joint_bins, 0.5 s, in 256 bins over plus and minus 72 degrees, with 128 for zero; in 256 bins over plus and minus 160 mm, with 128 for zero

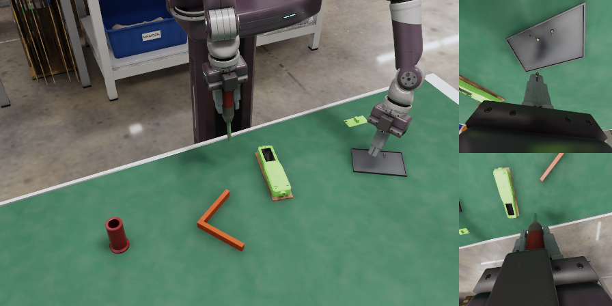R joints 11 3 49 99 7 31 -10, 369 -235 992, -2 7 -100, -14 -99 -7, 32. L joints 1 63 18 72 37 29 -99, 541 131 834, 8 -29 -95, 91 42 -5, 2. Torso joints 782. Base. Camera 1165 -625 1682, -64 32 -69, 44 90 1

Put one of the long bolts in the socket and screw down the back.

125 150 124 100 163 150 73 60 124 128 127 133 141 130 170 0 128 128 128 128
